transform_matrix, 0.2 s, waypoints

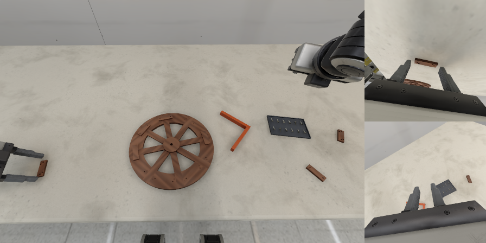R 466 -311 295, 68 -31 -66, -41 -91 0, 29. L 320 486 24, 16 -60 -79, 97 25 0, 71. Base. Head 0 53. Camera 114 0 548, 60 0 -80, 0 -100 0
right matrix: 0.606 -0.408 0.683 0.466 -0.268 -0.913 -0.308 -0.311 0.749 0.004 -0.663 0.295; gripper: 0.029
left matrix: -0.196 0.968 0.156 0.320 0.762 0.250 -0.597 0.486 -0.617 0.002 -0.787 0.024; gripper: 0.071
base: 0.000 0.000 0.000
head: 0.001 0.925

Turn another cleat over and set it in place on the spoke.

left matrix: -0.195 0.968 0.156 0.320 0.763 0.250 -0.596 0.486 -0.616 0.003 -0.788 0.017; gripper: 0.072
head: 0.000 0.925
